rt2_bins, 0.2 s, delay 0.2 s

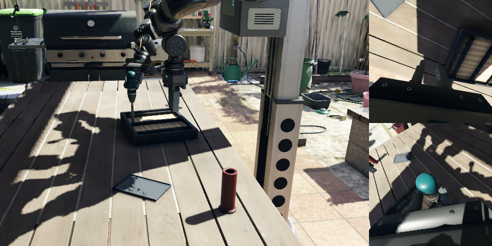R 520 52 200, 30 71 -64, 92 -38 0, 36. L 368 281 181, 0 0 -100, 25 -97 0, 28. Base. Camera 453 1439 543, -10 -93 -34, -99 10 2

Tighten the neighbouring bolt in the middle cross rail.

0 128 128 134 128 127 127 254 128 128 128 128 128 128 189 128 128 128
